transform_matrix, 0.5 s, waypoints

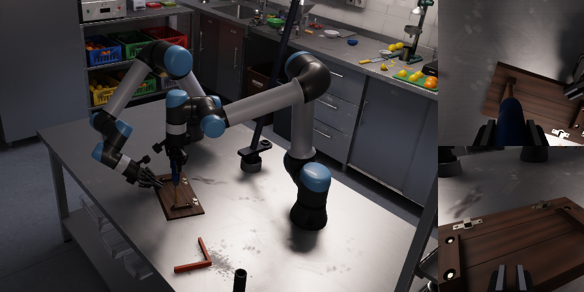R 470 -83 798, -65 55 -53, 64 77 0, 10. L 477 74 982, 0 0 -100, 0 -100 0, 32. Camera 1267 1269 1892, -56 -67 -50, -79 62 5
right matrix: -0.405 0.643 -0.650 0.470 0.337 0.766 0.548 -0.083 0.850 0.002 -0.527 0.798; gripper: 0.010
left matrix: 1.000 0.002 0.004 0.477 0.002 -1.000 0.003 0.074 0.004 -0.003 -1.000 0.982; gripper: 0.032

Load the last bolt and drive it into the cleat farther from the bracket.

right matrix: -0.404 0.643 -0.650 0.470 0.338 0.766 0.547 -0.083 0.850 0.002 -0.527 0.798
left matrix: 1.000 0.002 0.005 0.477 0.002 -1.000 0.003 0.074 0.005 -0.003 -1.000 0.979; gripper: 0.023
